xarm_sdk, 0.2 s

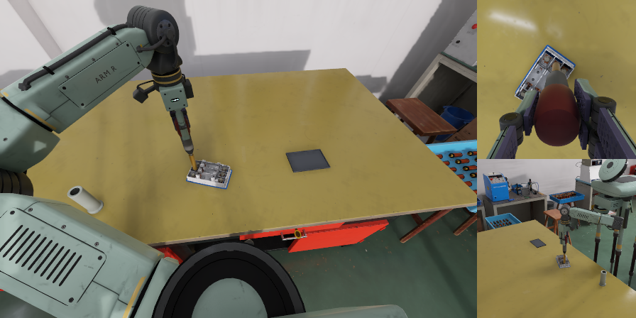R 660 105 219, -1 0 -100, 96 27 -1, 36. Base. Camera 232 -8 585, 63 -7 -77, -11 -99 0
arm.set_servo_cartesian([660.1, 104.7, 218.9, -179.7, -0.1, 105.6])
arm.set_gripper_position(258)
base.move(0.0, 0.0, 0.0)

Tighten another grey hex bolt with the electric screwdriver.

arm.set_servo_cartesian([659.1, 104.9, 216.9, -179.8, -0.1, 105.6])
arm.set_gripper_position(0)
base.move(0.0, -0.1, 0.0)
